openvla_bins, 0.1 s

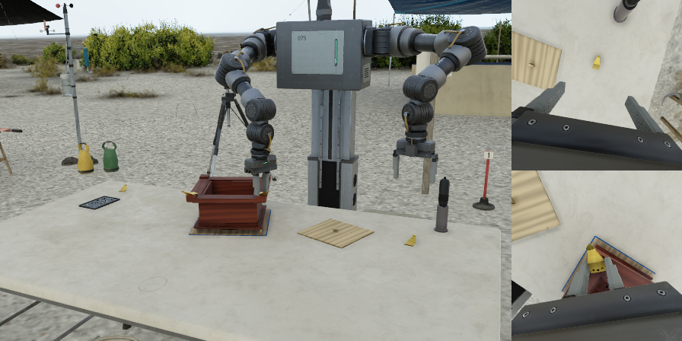R 19 72 1814, 2 97 25, -77 18 -62, 28. L 513 21 1672, 2 97 25, 79 14 -60, 110. Base. Camera 698, -2 -97 -26

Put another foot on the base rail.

128 129 128 128 128 128 0 128 128 128 128 128 128 255 128 128 128
